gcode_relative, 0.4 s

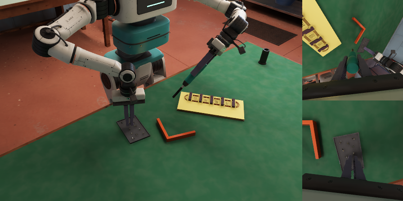R 351 -307 36, 0 0 -100, -50 -87 0, 7. L 427 -5 209, -22 -61 -76, 38 -77 51, 35. Base. Camera 1063 -785 854, -59 50 -63, 63 77 1

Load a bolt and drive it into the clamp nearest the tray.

T1 G91 G1 X0.0 Y0.0 Z0.0 A0.0 B0.0 C0.0 S8.7
T2 G91 G1 X3.4 Y-58.4 Z-6.4 A-4.8 B-3.2 C-4.9 S24.2
